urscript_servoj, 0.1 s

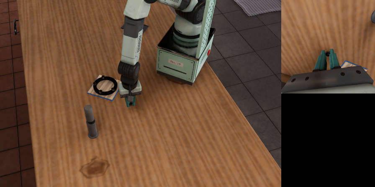R joints -69 48 8 117 -20 16 142, 110 373 833, 0 0 -100, 75 66 0, 15. Camera -339 1163 1928, 30 -59 -75, -89 -45 0
servoj([-1.1961, 0.8387, 0.1320, 2.0364, -0.3461, 0.2877, 2.4703])
rq_move(214)

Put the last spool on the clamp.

servoj([-1.0915, 0.8206, 0.1077, 2.1019, -0.3387, 0.2337, 2.4307])
rq_move(230)
